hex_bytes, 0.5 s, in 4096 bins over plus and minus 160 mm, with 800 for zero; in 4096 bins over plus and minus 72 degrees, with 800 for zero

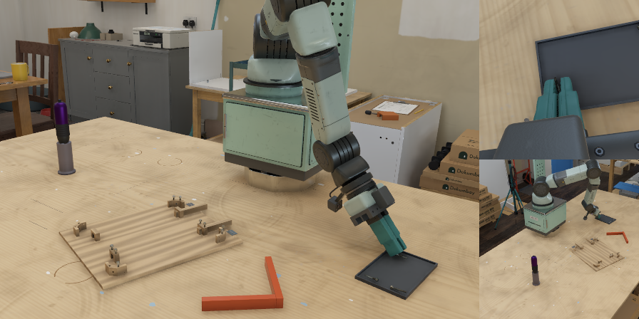R 315 464 840, 50 74 -45, -67 0 -74, 6. Camera 485, 1 33 95, 100 -2 0

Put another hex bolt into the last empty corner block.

8F88B26078337C87B4FFF
